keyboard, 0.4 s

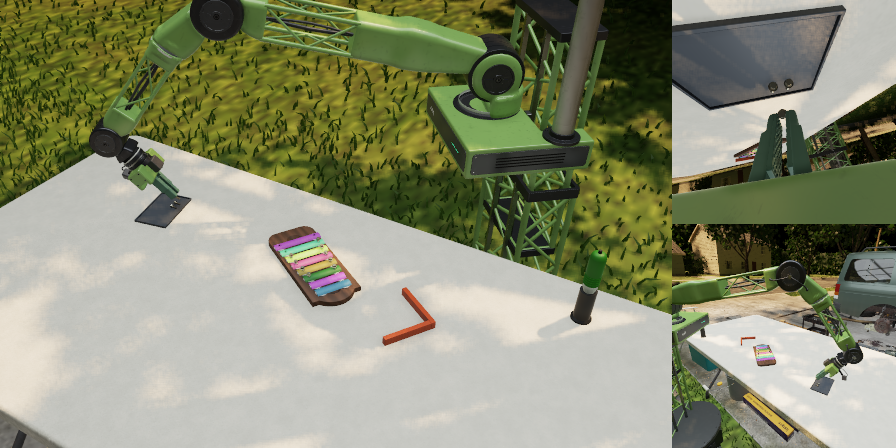R -432 1080 1606, 64 77 -2, 12 -7 99, 8. Base. Camera 1123, 1 59 81, 100 -1 0

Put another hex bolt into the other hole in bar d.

> d35 r1 s23 i2 q15 j6 x8
